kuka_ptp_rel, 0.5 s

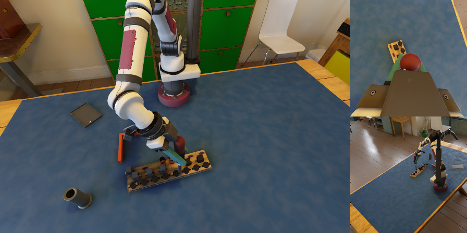R joints 22 33 96 18 68 -132, 436 -45 163, 17 47 -86, 94 -34 0, 30. Camera 654 -95 614, -63 9 -77, 18 98 -3

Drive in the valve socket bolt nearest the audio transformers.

PTP_REL {A1 0.32, A2 -0.33, A3 0.49, A4 -0.02, A5 0.02, A6 -0.36}
GRIP(0.1)
